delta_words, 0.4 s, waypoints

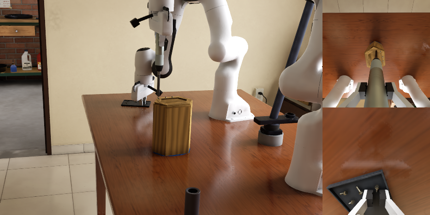R -79 609 2075, 0 100 0, -39 0 -92, 10. L 1 207 1483, -1 100 0, -25 0 97, 31. Camera 626, 1 29 96, 100 -3 0

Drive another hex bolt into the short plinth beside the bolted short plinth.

R right 0 L left 1 down 2 near 3 close 10
